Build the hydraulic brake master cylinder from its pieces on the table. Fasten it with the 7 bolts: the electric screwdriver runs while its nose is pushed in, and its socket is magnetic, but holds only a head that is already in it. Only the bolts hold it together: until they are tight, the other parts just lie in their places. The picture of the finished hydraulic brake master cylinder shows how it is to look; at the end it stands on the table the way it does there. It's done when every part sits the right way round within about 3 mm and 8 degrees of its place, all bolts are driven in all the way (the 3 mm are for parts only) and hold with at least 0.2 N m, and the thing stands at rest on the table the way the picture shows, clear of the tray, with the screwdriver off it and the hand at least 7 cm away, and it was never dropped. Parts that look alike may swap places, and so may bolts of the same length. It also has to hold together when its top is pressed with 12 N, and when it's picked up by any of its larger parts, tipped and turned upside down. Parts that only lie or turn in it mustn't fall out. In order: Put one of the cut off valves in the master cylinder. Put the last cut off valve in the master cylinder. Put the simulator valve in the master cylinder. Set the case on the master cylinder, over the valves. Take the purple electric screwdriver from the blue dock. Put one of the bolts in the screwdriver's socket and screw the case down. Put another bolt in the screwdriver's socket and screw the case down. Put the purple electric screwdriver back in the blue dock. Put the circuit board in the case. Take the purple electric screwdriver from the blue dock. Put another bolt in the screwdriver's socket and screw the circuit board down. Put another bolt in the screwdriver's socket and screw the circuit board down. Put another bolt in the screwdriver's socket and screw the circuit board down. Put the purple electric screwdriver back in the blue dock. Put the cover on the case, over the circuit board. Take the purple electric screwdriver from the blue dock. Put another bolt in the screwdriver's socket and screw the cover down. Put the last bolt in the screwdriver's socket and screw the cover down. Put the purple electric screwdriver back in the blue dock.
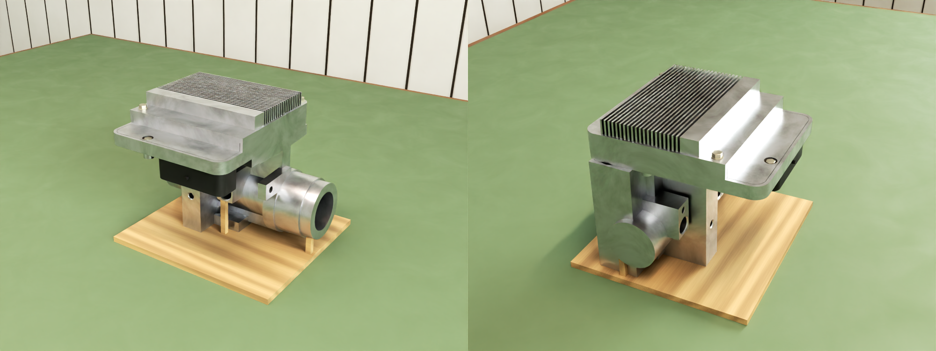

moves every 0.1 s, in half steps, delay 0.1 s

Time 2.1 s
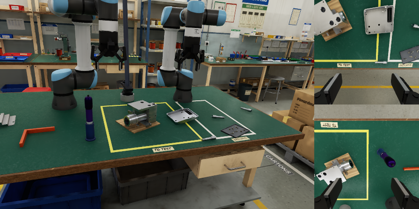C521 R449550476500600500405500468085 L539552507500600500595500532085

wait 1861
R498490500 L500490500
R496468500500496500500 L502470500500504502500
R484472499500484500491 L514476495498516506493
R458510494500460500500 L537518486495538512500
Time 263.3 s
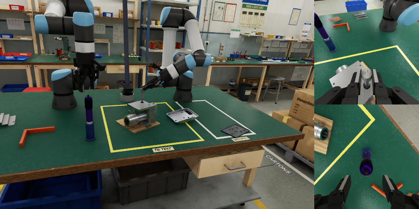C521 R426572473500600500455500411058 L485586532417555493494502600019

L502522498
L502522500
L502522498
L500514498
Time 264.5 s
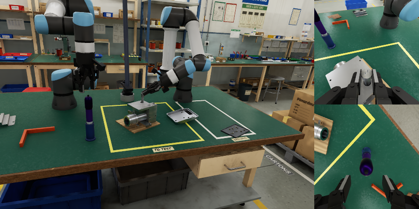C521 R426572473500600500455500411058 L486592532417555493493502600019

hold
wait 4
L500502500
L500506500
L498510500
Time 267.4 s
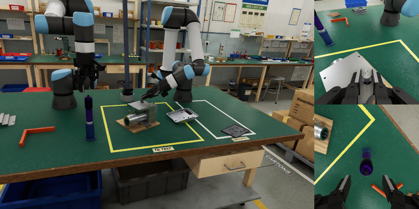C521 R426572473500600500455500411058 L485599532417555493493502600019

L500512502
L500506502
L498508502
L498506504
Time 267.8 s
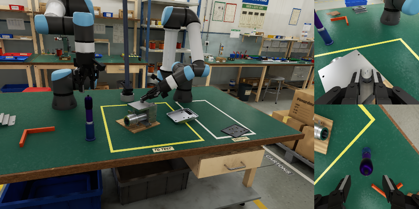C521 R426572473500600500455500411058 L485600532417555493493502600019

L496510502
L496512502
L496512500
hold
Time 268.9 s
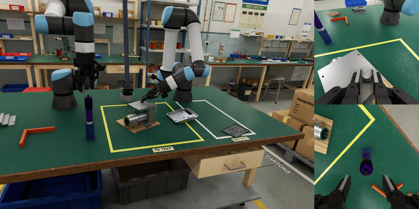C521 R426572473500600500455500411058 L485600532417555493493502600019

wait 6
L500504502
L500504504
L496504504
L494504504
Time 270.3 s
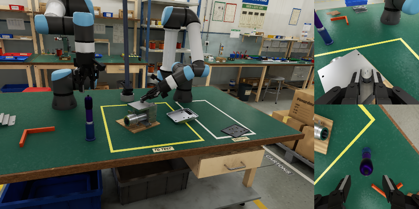C521 R426572473500600500455500411058 L485600532417555493493503600019

L496504502
L496504506
L496504508
hold
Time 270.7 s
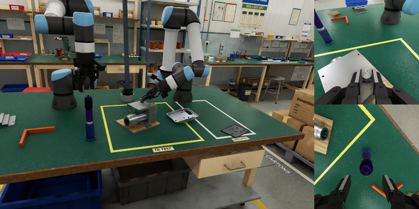C521 R426572473500600500455500411058 L485600532417555492493503600019

L496506504
L496506502
hold
hold
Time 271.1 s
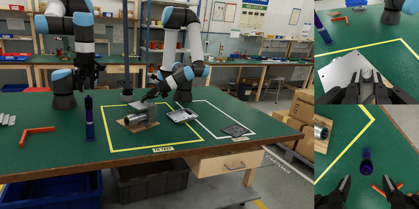C521 R426572473500600500455500411058 L485600532417555493493503600019

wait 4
L498504504
L500504504
hold
L496504502
L492504502
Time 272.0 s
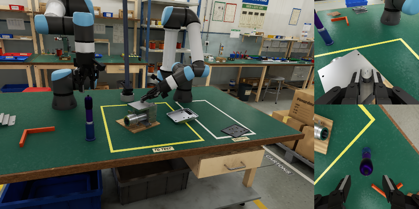C521 R426572473500600500455500411058 L485600532417555492493503600019

L490506501
L492504500
L496504498
L496504500
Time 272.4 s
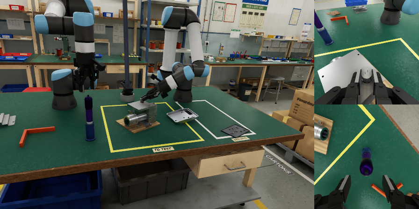C521 R426572473500600500455500411058 L485600532417555493493502600019

L496504504
L496504506
L496504508
hold
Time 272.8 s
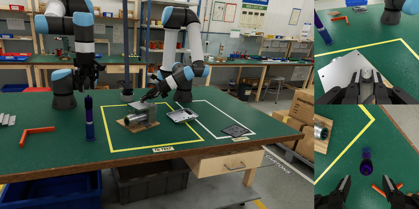C521 R426572473500600500455500411058 L485600532417555492493503600019

L496506502
hold
hold
hold
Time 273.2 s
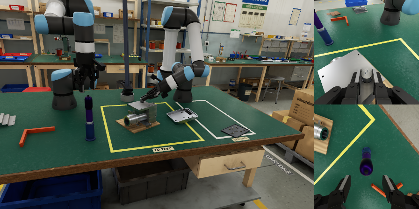C521 R426572473500600500455500411058 L485600532417555493493503600019

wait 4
L498504506
hold
hold
L496506502
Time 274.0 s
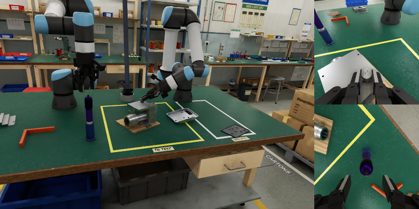C521 R426572473500600500455500411058 L485600532417555492493503600019

L494506500
L492504498
L496504498
L500504500
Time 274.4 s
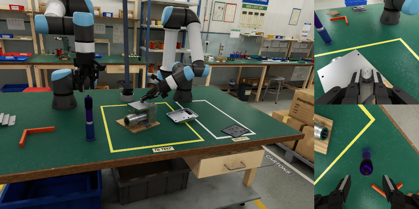C521 R426572473500600500455500411058 L485600532417555494494502600019

L498504502
L496504504
L494504506
L492504506
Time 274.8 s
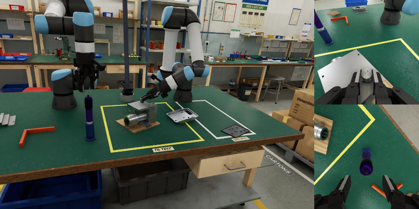C521 R426572473500600500455500411058 L485600532417555493493503600019

L494504506
L496504504
hold
L496504502
hold
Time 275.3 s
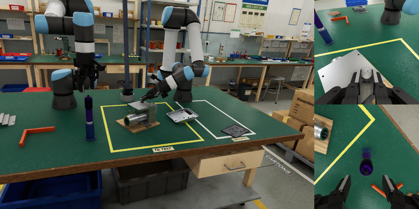C521 R426572473500600500455500411058 L485600532417555492493503600019

hold
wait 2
L496504504
L496504508
hold
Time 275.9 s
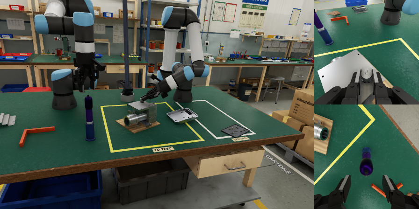C521 R426572473500600500455500411058 L485600532417555492493503600019

L498506504
L498506500
L498506496
L500504496
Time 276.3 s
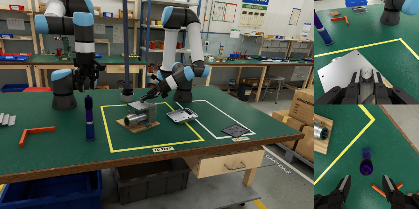C521 R426572473500600500455500411058 L485600532417555493493502600019

L504504502
L504504504
L498502504
L494502502
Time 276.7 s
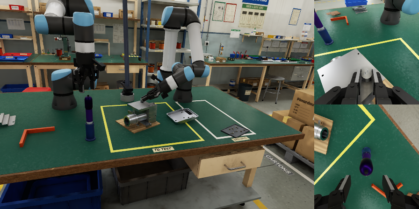C521 R426572473500600500455500411058 L485601532417555493493503600019

L492502500
hold
L496502502
hold
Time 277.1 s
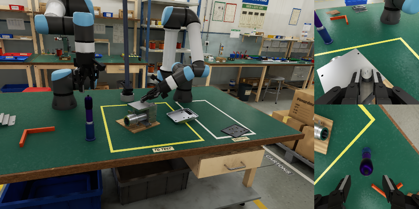C521 R426572473500600500455500411058 L485601532417556493493502600019

L498504502
hold
hold
hold
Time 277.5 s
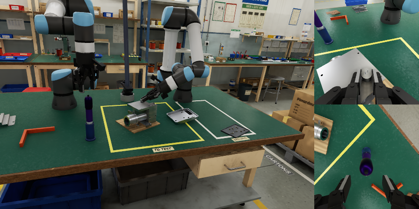C521 R426572473500600500455500411058 L485602532417555493493503600019

hold
L496500502500500500514
L496500502500500500513
hold
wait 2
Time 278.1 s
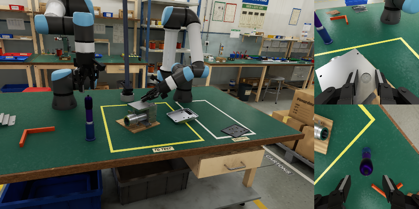C521 R426572473500600500455500411058 L485602532417555493493503600032

hold
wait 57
L502498500
L508480500
L516456501500500500497
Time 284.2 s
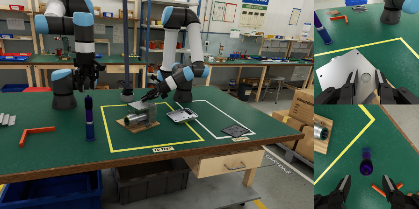C521 R426572473500600500455500411058 L485601532417555493493502600032

L522442501495506488500
L520442503485514473496
L508462500480522461500
L496486498474530451495
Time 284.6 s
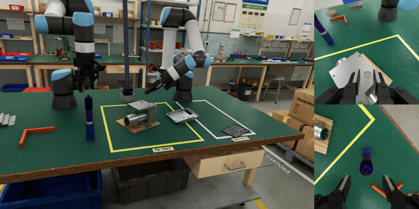C521 R426572473500600500455500411058 L489589533424565493501511599025

L490506497475536447500
R500500500 L488514499479538447496
L486518499483538447500
L484518497485540447495
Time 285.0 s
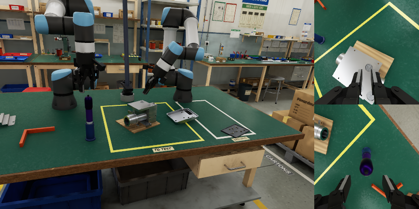C521 R426572473500600500455500411058 L487591532453588497533521592016

L486520497489542447500
L488522499493544450500
L488522499496538458500
L492522500500526468500
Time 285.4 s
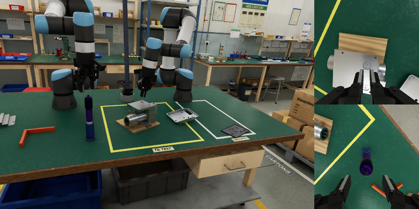C521 R426572473500600500455500411058 L484595532489599499567508574011

L496516500501514482500
L498506500500506494503
hold
L500500500500500500494
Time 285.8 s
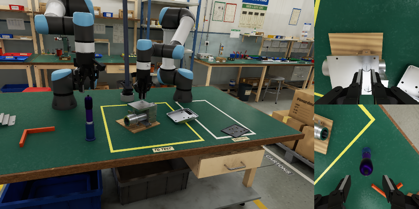C521 R426572473500600500455500411058 L483598532501600500574499568014

hold
hold
hold
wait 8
L500504500
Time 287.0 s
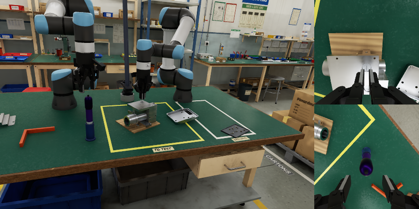C521 R426572473500600500455500411058 L483598532501600500574499568008

L500512500
L500518502
L500518502
L500514500
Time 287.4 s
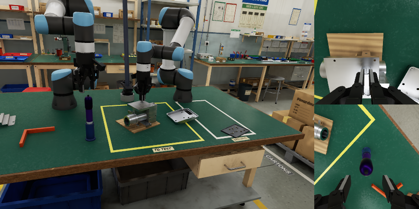C521 R426572473500600500455500411058 L483601532501600500574499568008

L500508500
hold
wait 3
L500500500500498500492
hold
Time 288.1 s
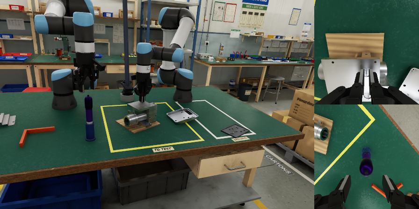C521 R426572473500600500455500411058 L483602532501600500574499568008

L500500500500500500500
hold
hold
hold
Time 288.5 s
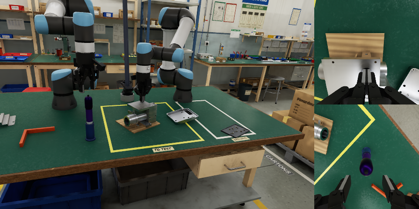C521 R426572473500600500455500411058 L483602532501600500573500568000

hold
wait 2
L500500500500500500514
L500500500500500500504
hold
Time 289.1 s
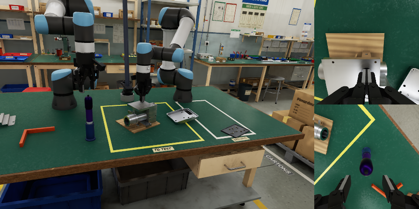C521 R426572473500600500455500411058 L483602532500600500573500568001

hold
hold
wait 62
L500496500
L502478500500496500500
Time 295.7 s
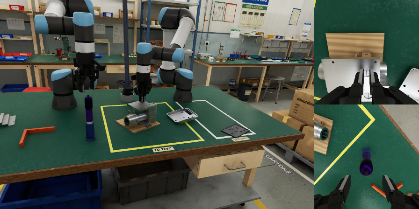C521 R426572473500600500455500411058 L483602532501600500573500568010

L510458501500490498505
L530444502502480496500
L552442501502468496511
L570456504502460494500
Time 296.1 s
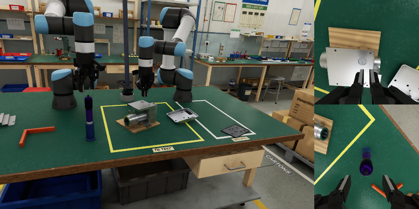C521 R426572473500600500455500411058 L488592532502600501565498576010

L584474504502458492516
L592490501502460492500
L596498499502460492504
L596500501500460492500
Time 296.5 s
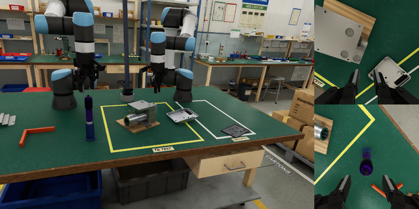C521 R426572473500600500455500411058 L507588532506600503539495592031

L594500501500462492506
L596504501501460490500
L592510501499460490506
L594518503499460490500
